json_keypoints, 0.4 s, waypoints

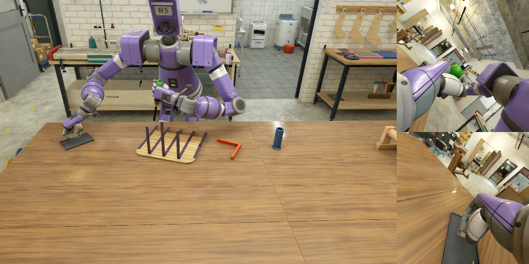R 427 -431 800, 8 -11 -99, 62 -77 13, 0, tips 18 38 106, 19 51 108, 7 44 64, -11 42 57. L 206 -42 1051, -81 -58 11, -59 78 -22, 0, tips 35 -65 102, 20 -39 66, 6 -38 66, -10 -35 60. Base. Camera 1486 408 1547, -85 -15 -50, -18 98 2
{"right": {"points": [417.8, -417.9, 918.8, 420.9, -423.0, 798.5, 433.3, -438.5, 801.2], "thumb": [17.5, 38.1, 106.0], "index": [19.2, 50.8, 107.9], "middle": [6.8, 44.4, 63.8], "ring": [-10.7, 42.4, 56.5]}, "left": {"points": [303.3, 27.1, 1037.4, 200.6, -34.7, 1048.8, 212.4, -50.3, 1053.2], "thumb": [34.7, -64.6, 102.4], "index": [19.7, -39.0, 66.4], "middle": [5.8, -38.0, 66.0], "ring": [-9.7, -35.4, 60.0]}, "base": [0.0, 0.0, 0.000]}

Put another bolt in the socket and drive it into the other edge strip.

{"right": {"points": [405.8, -392.5, 940.2, 417.7, -412.2, 822.0, 432.6, -425.2, 827.5], "thumb": [18.3, 41.5, 104.5], "index": [20.1, 46.5, 105.3], "middle": [6.8, 44.5, 63.7], "ring": [-10.7, 42.4, 56.4]}, "left": {"points": [317.5, 60.4, 1075.4, 211.4, 6.7, 1094.9, 222.3, -8.5, 1101.9], "thumb": [34.3, -65.7, 101.7], "index": [20.3, -47.0, 57.4], "middle": [6.3, -45.2, 59.2], "ring": [-10.6, -44.3, 53.9]}, "base": [-0.1, 0.2, 0.000]}
